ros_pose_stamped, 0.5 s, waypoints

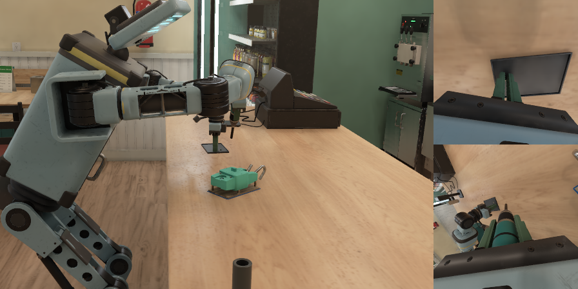R 532 171 235, 3 64 -77, 0 -77 -64, 36. L 488 475 15, 0 0 -100, 19 98 0, 6. Base. Camera 291 -1569 578, 10 96 -26, 100 -9 2
right_pose: {position: {x: 0.5324, y: 0.1713, z: 0.2346}, orientation: {x: -0.941, y: 0.006, z: -0.014, w: 0.339}}
right_gripper: {position: 0.0362}
left_pose: {position: {x: 0.4885, y: 0.4754, z: 0.0150}, orientation: {x: -0.095, y: -0.995, z: -0.002, w: 0.001}}
left_gripper: {position: 0.0060}
base: {forward: 0.0000, left: 0.0000, turn_left: 0.000}

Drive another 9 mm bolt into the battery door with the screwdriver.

right_pose: {position: {x: 0.5324, y: 0.1709, z: 0.2359}, orientation: {x: -0.940, y: 0.006, z: -0.014, w: 0.341}}
right_gripper: {position: 0.0000}
left_pose: {position: {x: 0.4767, y: 0.4859, z: 0.0243}, orientation: {x: -0.095, y: -0.995, z: -0.002, w: 0.000}}
left_gripper: {position: 0.0036}
